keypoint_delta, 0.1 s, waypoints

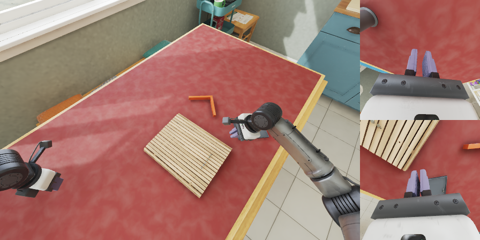R 235 591 305, -29 95 11, -13 -15 98, 6. L -421 551 99, 0 100 0, 99 0 -15, 16. Base. Head 0 58. Camera 680, 0 84 54, 100 0 0

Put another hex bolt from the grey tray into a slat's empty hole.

R456498489535506501533509489 L500500500 B500500500 E499500
